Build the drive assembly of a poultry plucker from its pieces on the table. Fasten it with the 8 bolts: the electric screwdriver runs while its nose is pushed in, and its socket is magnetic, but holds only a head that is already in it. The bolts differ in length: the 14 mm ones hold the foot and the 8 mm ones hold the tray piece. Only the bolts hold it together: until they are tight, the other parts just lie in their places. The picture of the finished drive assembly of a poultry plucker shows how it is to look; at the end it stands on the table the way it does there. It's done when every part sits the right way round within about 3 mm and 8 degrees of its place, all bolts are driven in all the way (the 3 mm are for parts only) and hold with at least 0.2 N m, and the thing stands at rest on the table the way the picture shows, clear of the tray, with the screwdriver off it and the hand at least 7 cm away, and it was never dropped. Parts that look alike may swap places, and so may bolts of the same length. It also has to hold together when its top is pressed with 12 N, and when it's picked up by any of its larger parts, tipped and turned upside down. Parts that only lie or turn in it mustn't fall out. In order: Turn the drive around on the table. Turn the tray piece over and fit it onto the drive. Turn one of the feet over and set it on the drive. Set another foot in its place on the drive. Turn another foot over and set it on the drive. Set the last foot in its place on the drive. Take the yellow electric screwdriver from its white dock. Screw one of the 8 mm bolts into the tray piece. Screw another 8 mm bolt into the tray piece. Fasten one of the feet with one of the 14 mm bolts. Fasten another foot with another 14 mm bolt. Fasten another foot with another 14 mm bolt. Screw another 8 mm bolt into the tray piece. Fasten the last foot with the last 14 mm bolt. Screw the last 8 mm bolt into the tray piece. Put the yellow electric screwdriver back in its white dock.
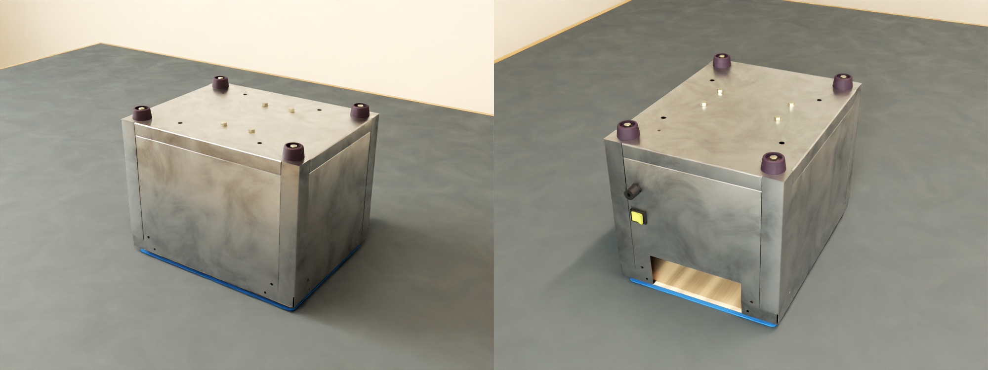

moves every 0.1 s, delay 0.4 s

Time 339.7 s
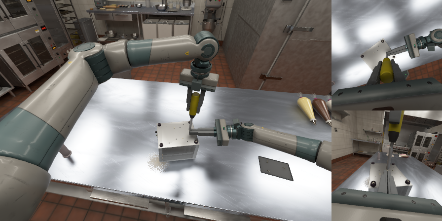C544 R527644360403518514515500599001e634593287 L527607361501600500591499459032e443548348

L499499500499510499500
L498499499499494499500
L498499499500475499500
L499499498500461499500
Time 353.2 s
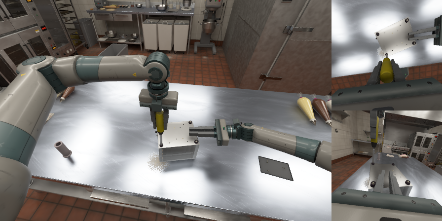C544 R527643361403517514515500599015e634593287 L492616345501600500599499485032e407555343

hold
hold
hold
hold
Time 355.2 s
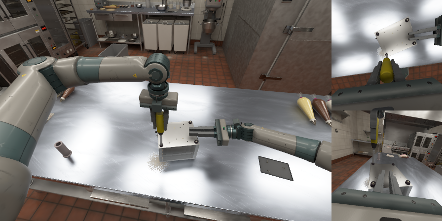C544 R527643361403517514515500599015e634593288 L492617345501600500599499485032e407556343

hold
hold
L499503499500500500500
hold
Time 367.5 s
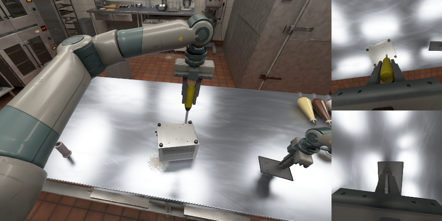C544 R652685335498600501456500410009e655565267 L521597362500600500599500486032e438543348

R499501499
R499501499
R499501499
R499502499
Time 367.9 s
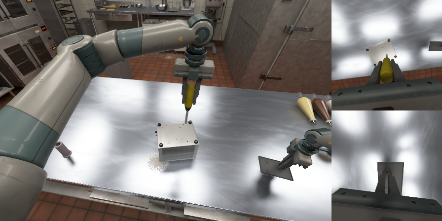C544 R652687335498600501456500410009e654566267 L521597362500600500599500486032e438543348

R499498499
hold
hold
hold
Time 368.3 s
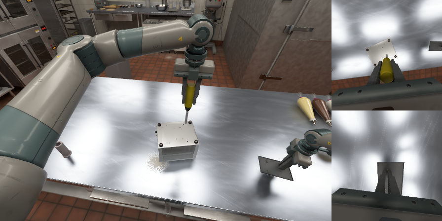C544 R652687335498600501456500410009e654566267 L521596362500600500599500486032e438543348

hold
hold
hold
hold
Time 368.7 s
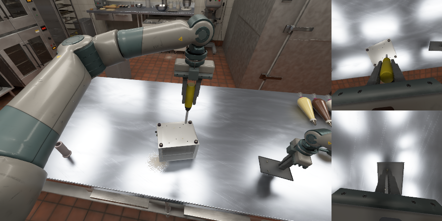C544 R652687335498600501456500410009e654566267 L521597362500600500599500486032e438543348

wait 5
R499499499500500500497
hold
R499499499500500500497
hold
hold
R499498499500500500508
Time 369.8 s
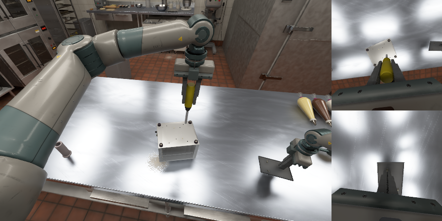C544 R652687335498600501456500410002e654566267 L521597362500600500599500486032e438543348

hold
hold
hold
hold
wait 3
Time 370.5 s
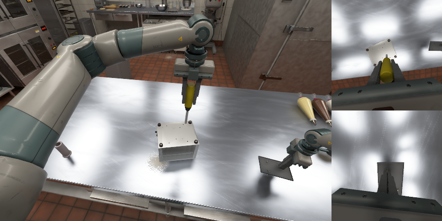C544 R652687335498600501456500410002e654566267 L521597362500600500599500486032e438543348

hold
R499499499500500500508
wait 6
R498497499500500500492
R498495499
R495490500501497501500
R489485502502491502500
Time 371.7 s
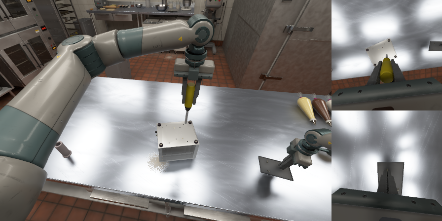C544 R652687335498600501456500410002e654566267 L521597362500600500599500486032e438543348

R480481504503482505500
R468480507504472508500
R457480509506464510500
R448481511508458512500
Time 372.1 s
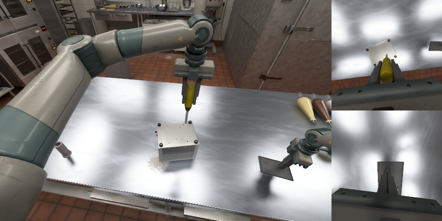C544 R651685335497600502459500409002e655565266 L521597362500600500599500486032e438543347

R444482510510454513500
R442481510513453514500
R442481510515453514500
R442481510517454514500e497508505
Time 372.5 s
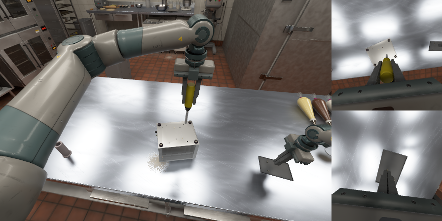C544 R639679339486599504493503400002e656565265 L521597362500600500599500486032e438543348

R443482510519454514500
R443481512521455514500
R442481511523456514500
R442480511525457514500
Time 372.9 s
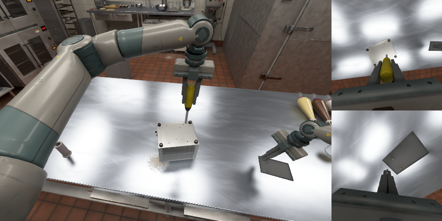C544 R620674342468595506542520412002e655567265 L521596362500600500599500486032e438543348

R442479509527459514500
R442479509529461514500
R441479510531462514500
R440479510533464514500
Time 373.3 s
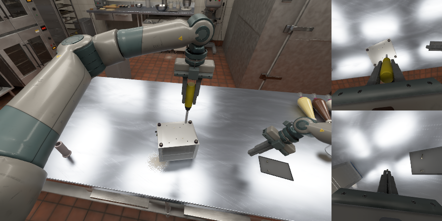C544 R602668346450586508573546450002e654570266 L521596362500600500599500486032e438542347

R439479510535465514500
R440479511537468514500e487527510
R440479511538470514500
R441478511540472513500
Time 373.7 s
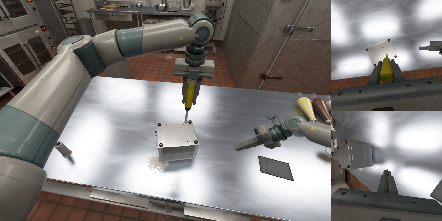C544 R583661349434575509575566502002e652577268 L521596362500600500599500486032e438542348

R442477511542474513500
R443477511543477513500 L499498498
R443477510544480513500 L500499497
R443476510544482513500 L503501497
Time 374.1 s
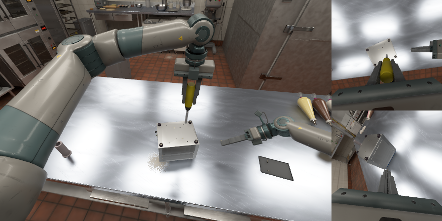C544 R564655353420559510554564554002e648586271 L521596362500600500599500486032e438542347

R446478510542485512500 L506504496
R450481510536489510500 L509507497
R457486509528492508500 L510510497
R466490507518495505500 L509511498
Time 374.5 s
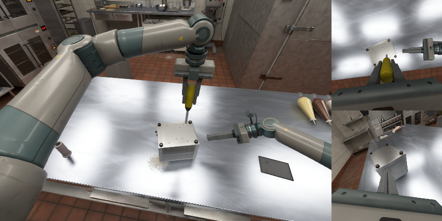C544 R546648356410541513529535589002e641599273 L522596362500600500599500486032e439543347

R475494504510497503500 L507510498
R484497502 L505509498
R490499501 L503506497
R495499500501500500500 L501504497
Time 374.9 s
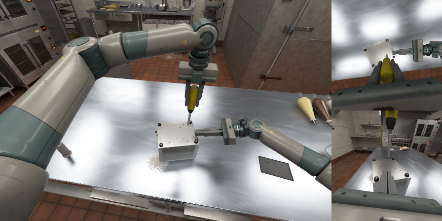C544 R531643360405526514516504599002e633609275 L525600361500600500599500486032e442544348

hold
hold
hold
hold
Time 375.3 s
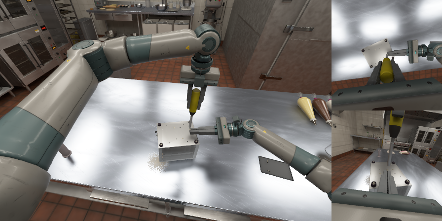C544 R527643360404524514515501599002e631611276 L527603361500600500599500486032e443546348

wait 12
L499499499
L499502499
L500504499
L500505499
L500504499
L499503498
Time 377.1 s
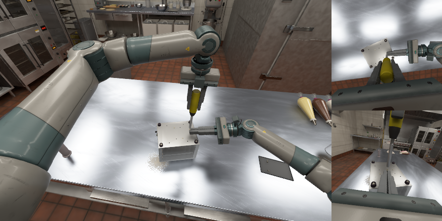C544 R527643360404524514515500599002e631611276 L527603361500600500599500486032e443546348

L499502498500503500500
L498501499500509500500
L498501500500516500500
L498501500500521499500
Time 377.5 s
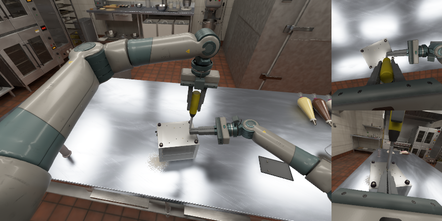C544 R527643360404524514515500599002e631611276 L527605361500600500599500486032e444548348

L497501499500523499500
L498500497500523500500
L498500497501523500500
R499497499 L500500497501523500500
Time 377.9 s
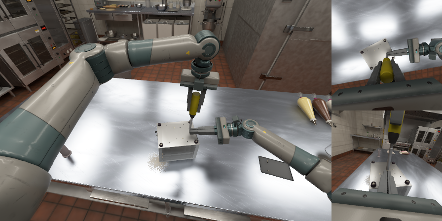C544 R527643360404525514515500599002e631611276 L527606361500600500597500475032e444548348

L501499498500523500500
L501499500500523500500
L500499500500519500500
L498500500500506499500
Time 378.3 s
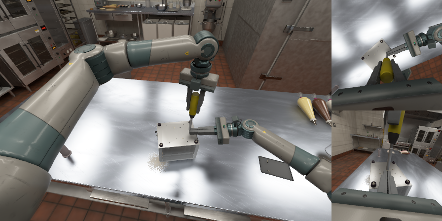C544 R527643360404525514515500599002e631611276 L527607360501600500587500451032e443549348

L498500499500489499500
L498499499500471499500
L499499499500458500500
L499499499500451500500
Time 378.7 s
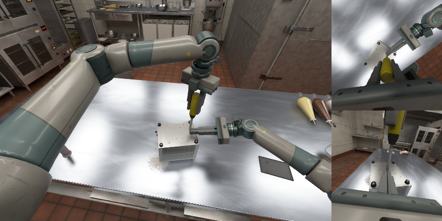C544 R528643360404525514515500599001e631611276 L527607361500600500573500431032e444549348

L499499499500448500500
L499500499501448499500
L499499499501448499500
L499499499501447500500
